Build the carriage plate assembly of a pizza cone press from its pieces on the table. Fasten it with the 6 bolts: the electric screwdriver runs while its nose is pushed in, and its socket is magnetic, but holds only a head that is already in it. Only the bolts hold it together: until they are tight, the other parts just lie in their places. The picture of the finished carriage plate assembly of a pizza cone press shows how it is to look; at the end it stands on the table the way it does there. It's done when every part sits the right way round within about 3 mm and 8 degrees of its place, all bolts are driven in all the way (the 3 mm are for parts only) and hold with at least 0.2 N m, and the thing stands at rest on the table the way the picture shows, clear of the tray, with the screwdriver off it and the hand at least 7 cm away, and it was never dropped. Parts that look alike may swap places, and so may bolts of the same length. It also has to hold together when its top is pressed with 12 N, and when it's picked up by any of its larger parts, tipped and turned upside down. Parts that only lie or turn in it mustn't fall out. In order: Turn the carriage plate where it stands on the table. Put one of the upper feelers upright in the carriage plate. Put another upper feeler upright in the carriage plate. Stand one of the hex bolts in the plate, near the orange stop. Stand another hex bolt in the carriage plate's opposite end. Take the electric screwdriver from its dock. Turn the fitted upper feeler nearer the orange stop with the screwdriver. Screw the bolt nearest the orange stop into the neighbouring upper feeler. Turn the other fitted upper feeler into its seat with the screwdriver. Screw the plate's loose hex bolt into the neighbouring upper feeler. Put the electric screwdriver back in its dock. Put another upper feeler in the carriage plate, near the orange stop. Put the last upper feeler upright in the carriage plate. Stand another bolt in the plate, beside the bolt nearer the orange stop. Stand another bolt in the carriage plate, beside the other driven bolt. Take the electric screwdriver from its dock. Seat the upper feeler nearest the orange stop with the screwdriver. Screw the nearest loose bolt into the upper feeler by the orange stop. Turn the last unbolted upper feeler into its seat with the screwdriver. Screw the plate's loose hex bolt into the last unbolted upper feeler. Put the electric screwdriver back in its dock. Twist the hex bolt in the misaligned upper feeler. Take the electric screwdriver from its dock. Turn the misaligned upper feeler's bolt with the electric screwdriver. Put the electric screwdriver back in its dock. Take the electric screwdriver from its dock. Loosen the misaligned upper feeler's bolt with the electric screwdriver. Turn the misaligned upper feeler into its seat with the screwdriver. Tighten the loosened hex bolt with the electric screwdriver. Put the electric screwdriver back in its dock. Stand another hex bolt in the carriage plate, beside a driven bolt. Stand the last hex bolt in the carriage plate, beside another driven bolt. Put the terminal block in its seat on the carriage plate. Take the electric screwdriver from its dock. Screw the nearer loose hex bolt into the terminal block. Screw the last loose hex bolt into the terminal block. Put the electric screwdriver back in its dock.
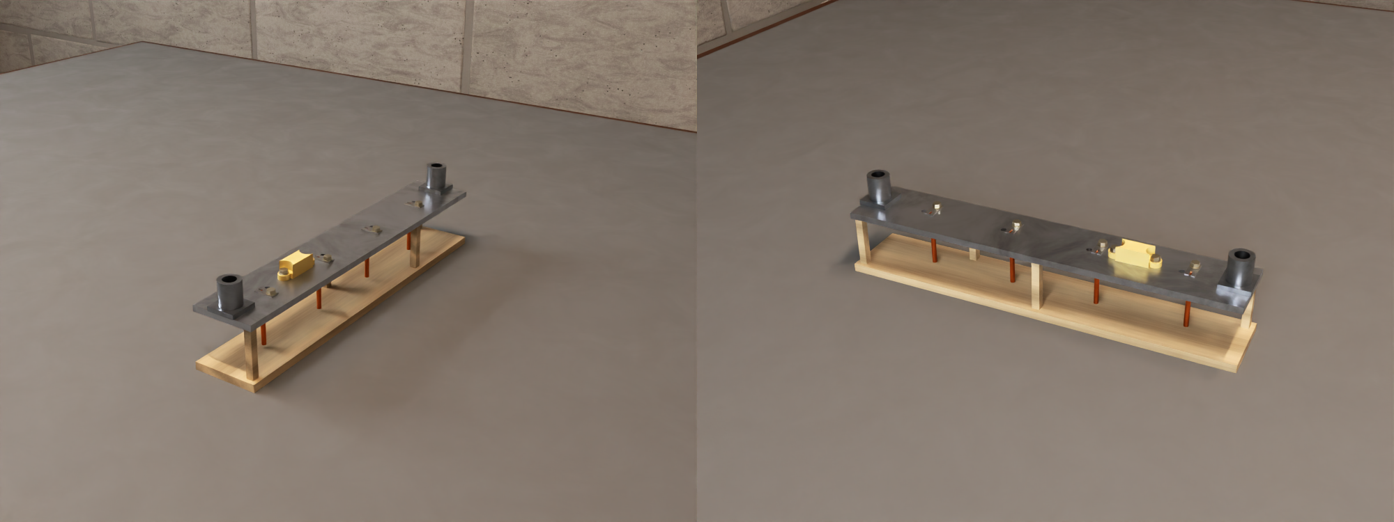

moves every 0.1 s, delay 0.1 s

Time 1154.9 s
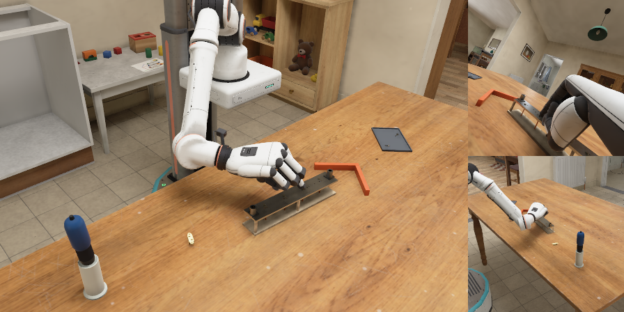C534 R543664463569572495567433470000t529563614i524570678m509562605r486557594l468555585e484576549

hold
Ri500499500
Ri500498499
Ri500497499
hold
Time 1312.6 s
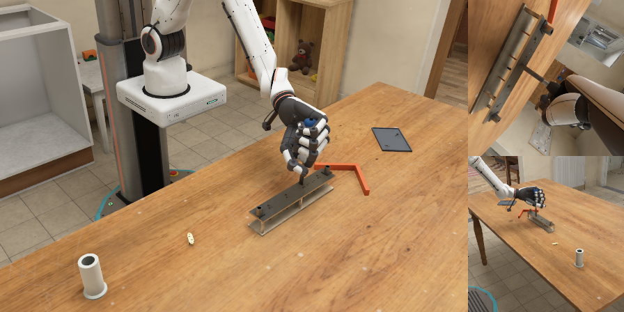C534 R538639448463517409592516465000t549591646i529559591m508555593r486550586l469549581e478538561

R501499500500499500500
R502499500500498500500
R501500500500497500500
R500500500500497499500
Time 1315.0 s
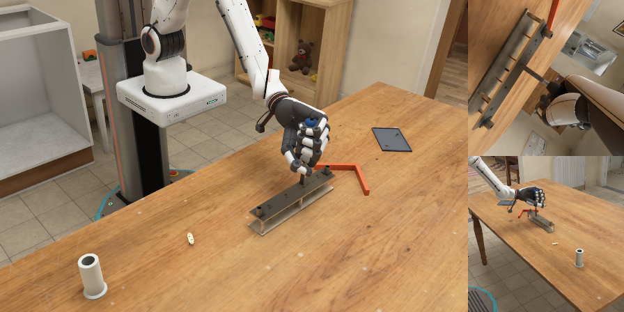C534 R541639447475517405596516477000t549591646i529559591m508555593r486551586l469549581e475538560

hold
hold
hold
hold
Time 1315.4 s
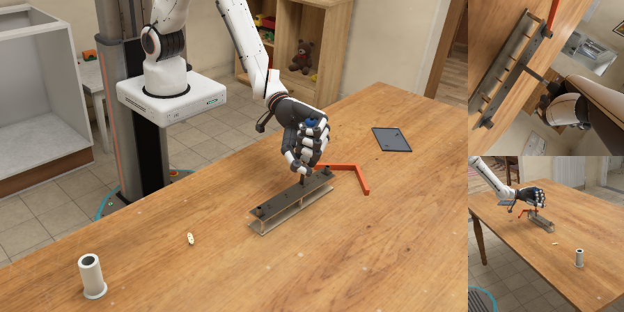C534 R541639447475517405596516477000t549591646i529559591m508555593r486551586l469549581e475537560

Rm500508490
hold
hold
hold
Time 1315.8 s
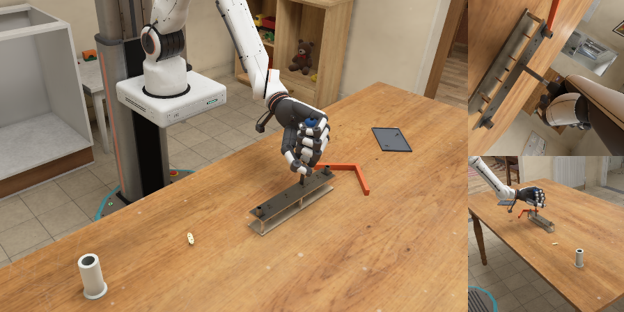C534 R541639447475517405596516477000t549591646i529559591m508555593r486551586l469549581e475538560

hold
hold
Rr498510490
hold
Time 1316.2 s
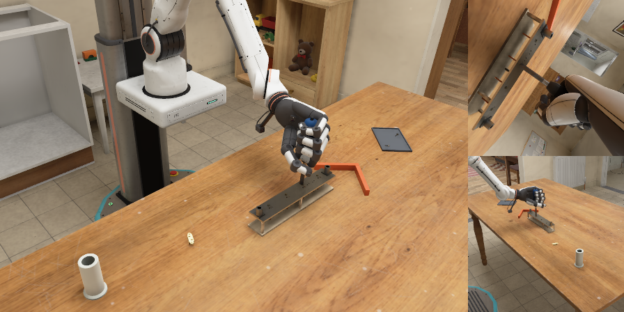C534 R541639447475517405596516477000t549591646i529559591m508555593r486550586l469549581e475538560

hold
hold
Rr499511491
hold
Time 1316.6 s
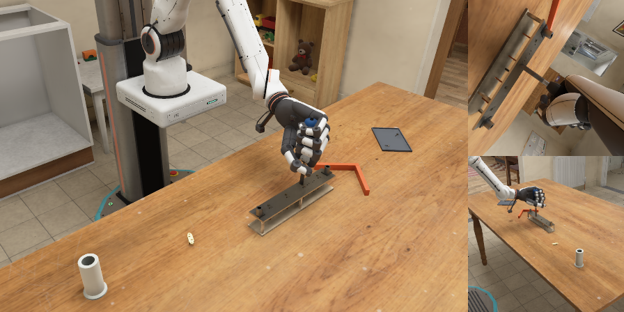C534 R541639447475517405596516477000t549591646i529559591m508555593r486550586l469549581e475538560

hold
hold
hold
hold
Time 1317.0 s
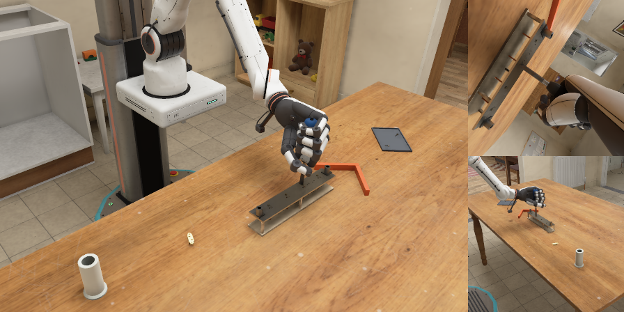C534 R541639447475517405596516477000t549591646i529559591m508555593r486550586l469549581e475537560

hold
hold
hold
hold
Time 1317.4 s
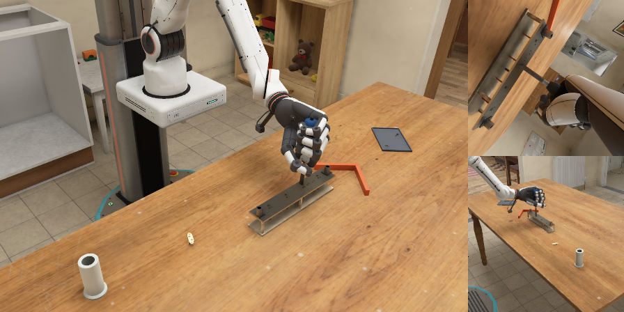C534 R541639447475517405596516477000t549591646i529559591m508555593r486550586l469549581e475537560

hold
hold
hold
hold
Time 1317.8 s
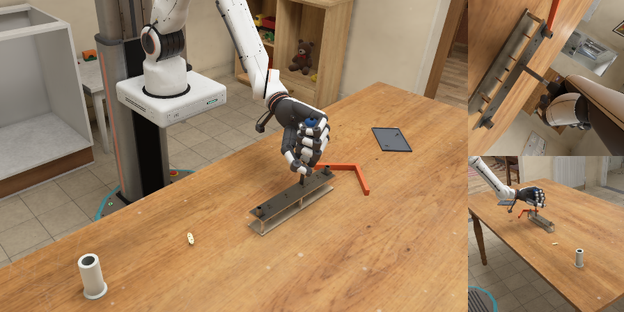C534 R541639447475517405596516477000t549591646i529559591m508555593r486550586l469549581e475537560

hold
hold
hold
hold
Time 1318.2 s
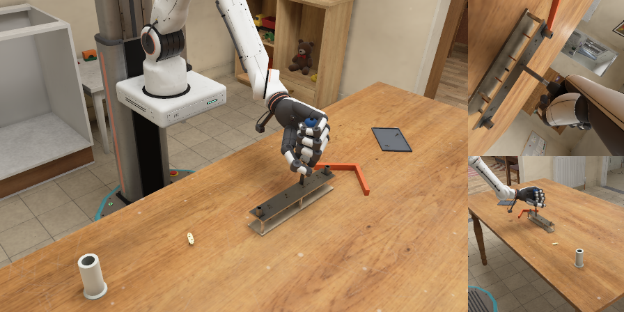C534 R541639447475517405596516477000t549591646i529559591m508555593r486550586l469549581e475537560

hold
hold
hold
hold
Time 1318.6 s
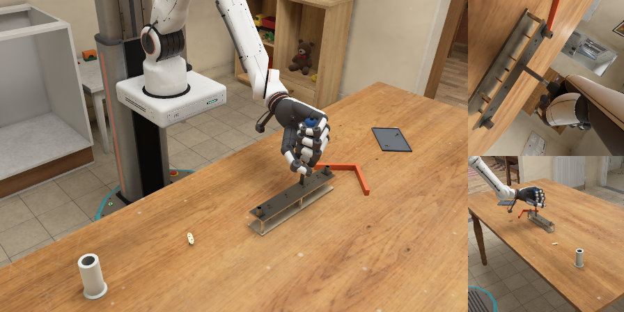C534 R541639447475517405596516477000t549591646i529559591m508555593r486550586l469549581e475537560

hold
hold
Rm499508491
Rr499511492
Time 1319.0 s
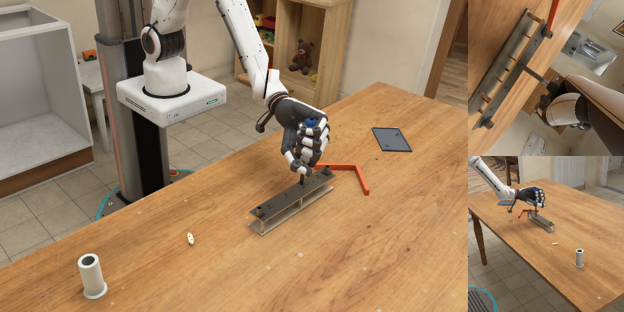C534 R541639447475517405596516477000t549591646i529559591m508555593r486550586l469549581e475537560

hold
Rm500508490
Rr499511491
hold
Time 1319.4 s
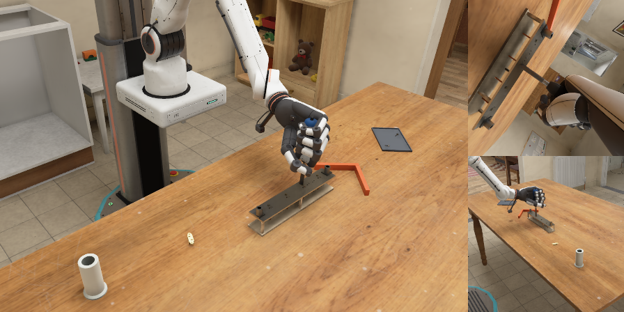C534 R541639447475517405596516477000t549591646i529559591m507555594r486551586l469549581e475537560

hold
hold
hold
hold
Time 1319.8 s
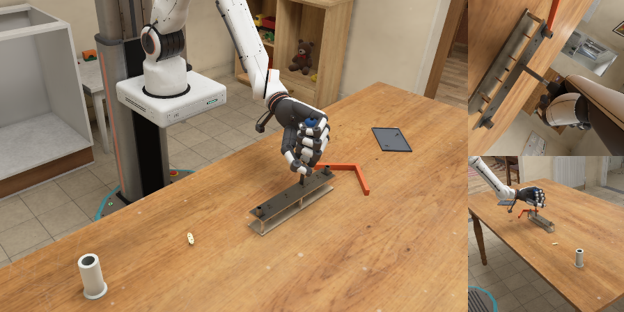C534 R541639447475517405596516477000t549591646i529559591m507555594r486551586l469549581e475537560

hold
hold
Rm501508490l500507492
hold
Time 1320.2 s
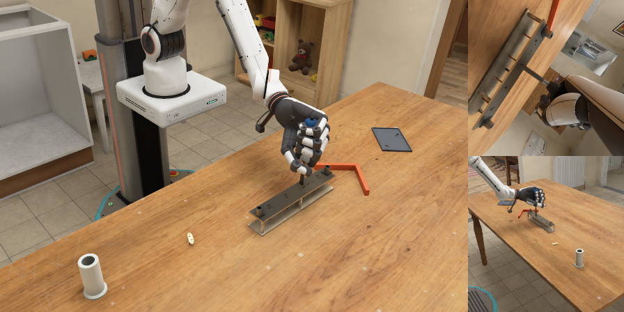C534 R541639447475517405596516477000t549591646i529559591m507555594r486551586l469549581e475537560

hold
Rl499507492
Rm500508489
hold
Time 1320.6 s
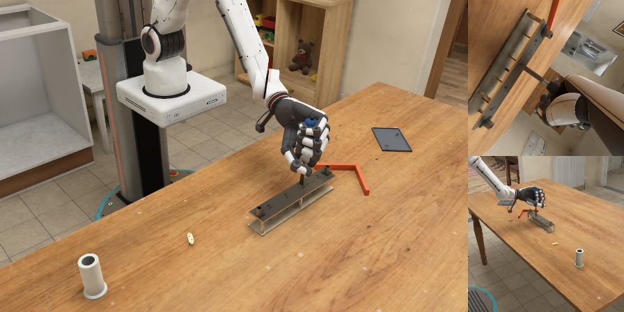C534 R541639447475517405596516478000t549591646i529559591m508555594r486551586l470549581e475537560

R499498501
R499497501r499510490
R498495501
R498494501500502500500
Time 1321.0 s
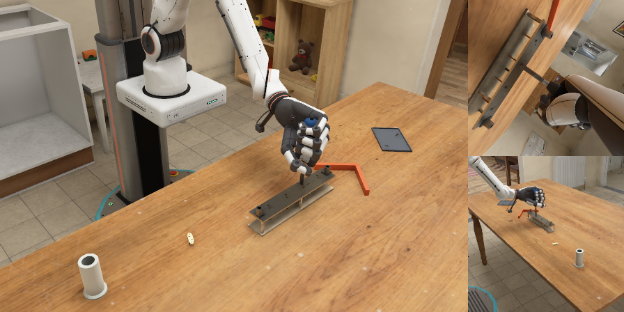C534 R540639447475517405596516477000t549591646i529559591m508555593r486550586l470549581e475537560

R496495501501507500500
R494496502501512500500
R493497504500514500500
R493498506500515500500m500508490
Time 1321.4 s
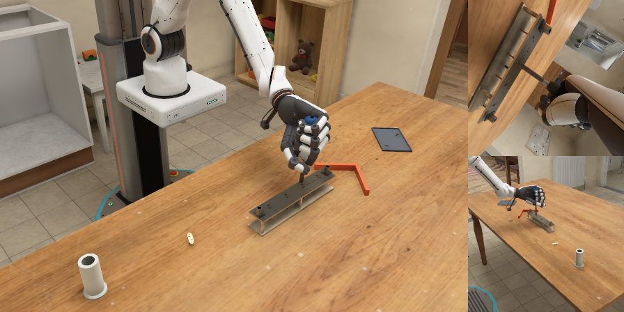C534 R538637448463517409593516466000t549591646i529559591m508555593r486550586l470549581e476537561

R493498506500515499500
R494498506500515499500r498511491
R493499507501515500500
R493499507501515500500
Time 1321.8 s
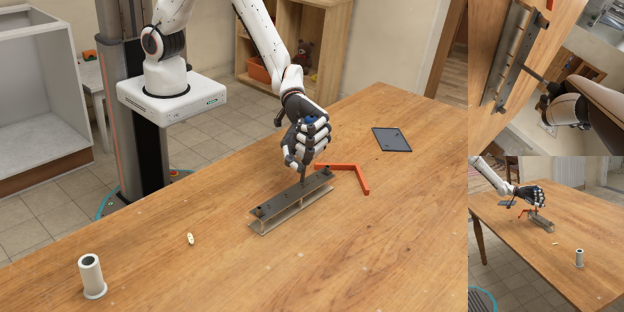C534 R534637450444516419583516447000t549591646i529559591m508555593r486550586l469549581e482540562

R494499507500515500500
R495498507500515500500
R495498507500515500500
R494498507500515500500
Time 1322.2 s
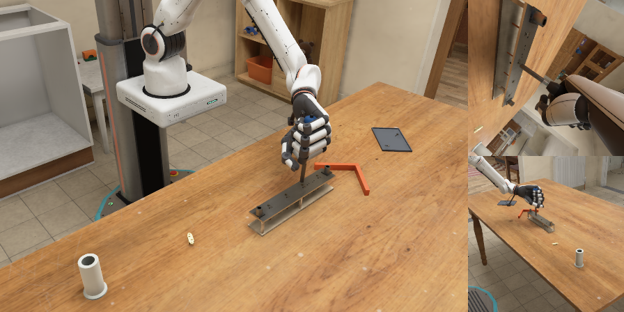C534 R530637453428516432570516430000t549591646i529559591m508555593r486550586l469549581e487544562

R495499507501515500500r499511492
R496498507501515499500
R497498508500515499500
R497498509500515500500
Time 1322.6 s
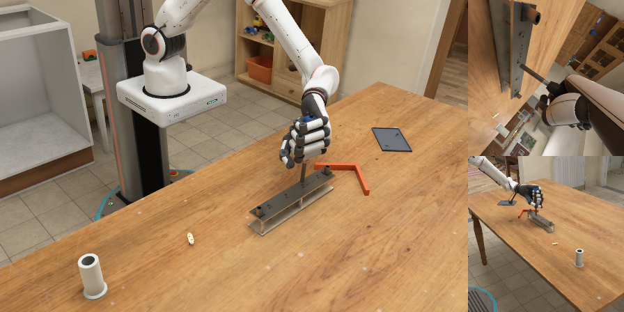C534 R528637456417517448555517418000t549591646i529559591m508555593r486550586l469549581e493549560

R497499509500515500500i500508493
R498499508500515499500
R498499507500515500500
R499499508500515500500
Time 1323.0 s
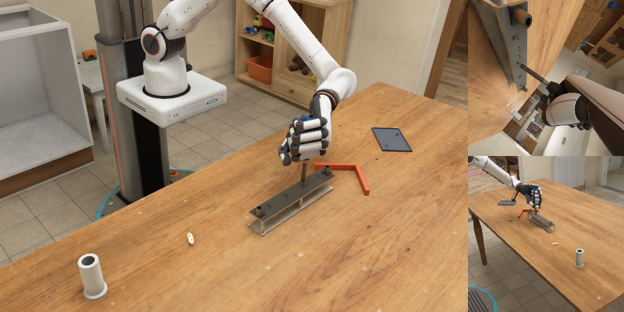C534 R526637461406517469533516407000t549591646i529559591m508555593r486551586l469549581e499555558

R499499508500515500500
R499498507500514500500m499509491
R499499506500510499500r499511491
R499499504500507499500
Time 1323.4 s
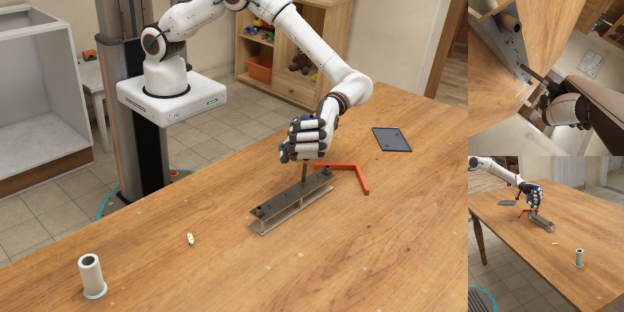C534 R525637465402517489514517402000t549591646i529559591m507555593r486551586l469549581e504564554

hold
hold
Ri501507493m500509491
hold
hold
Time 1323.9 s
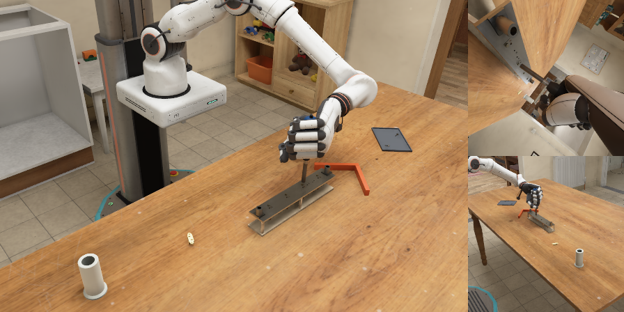C534 R525637466402516493509517402000t549591646i529559591m508555593r486551586l469549581e505566553

hold
hold
hold
hold
hold
Ri501507493
hold
Rm500509492
hold
hold
hold
hold
hold
hold
hold
Rm500508491
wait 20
R498500501499501499500
R497501501
R497501501
R498501500
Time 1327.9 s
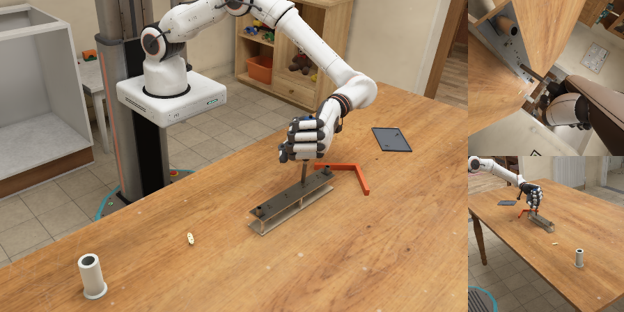C534 R525638466402516494509516402000t549591646i529559591m508555593r486551586l469549581e505567553

hold
R499500500499501499500
hold
hold
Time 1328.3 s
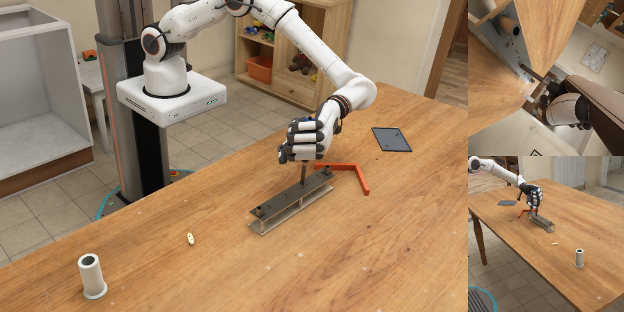C534 R524638466401516494508515401000t549591646i529559591m508555593r486551586l469549581e506567553

hold
R499498501
R499498502
R500499502i501507492
hold
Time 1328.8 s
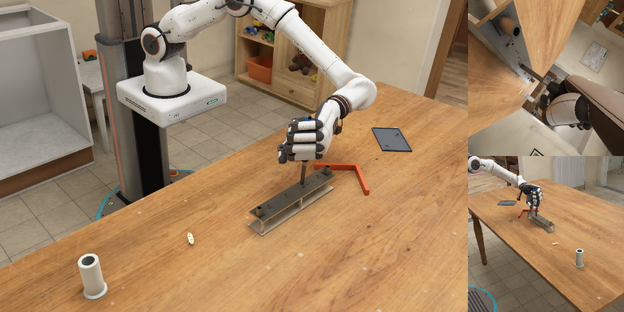C534 R524638467401516495508515401000t549591646i529559591m508555593r486551586l469549581e506567553

R499499501
hold
hold
Rl499507493
R499500499501499498500
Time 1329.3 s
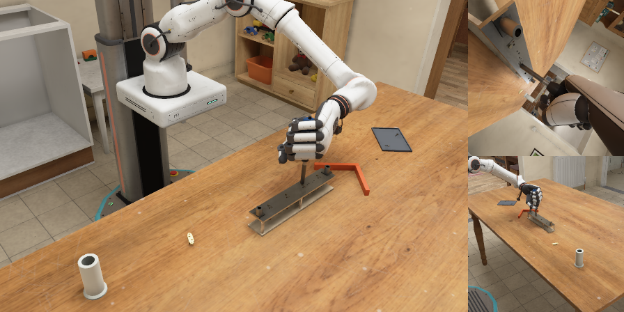C534 R525638467401516495508515401000t549591646i529559591m508555593r486551586l469549581e506567553

R498502499
R497503500
R497504501i501507493
hold
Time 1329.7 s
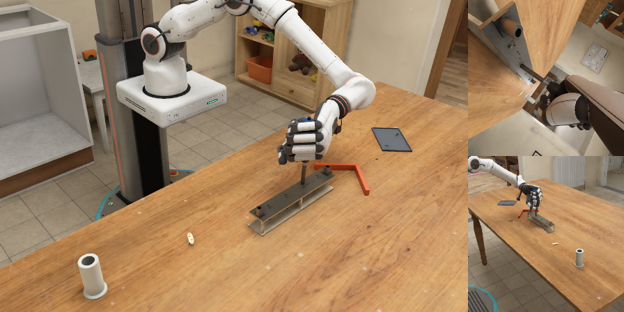C534 R524639467402518494509515402000t549591646i529559591m508555593r486551586l469549581e505567553

R497502500
R498502500
R498502501l499507492
R498502501
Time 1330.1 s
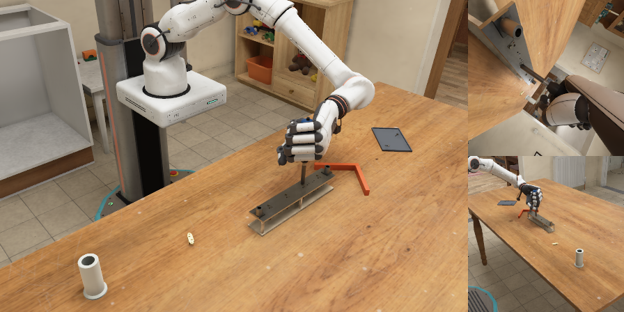C534 R524640467402519494509515402000t549591646i529559591m508555593r486551586l469549581e505566553

R497502501
hold
R498502502
R499502502i500508493
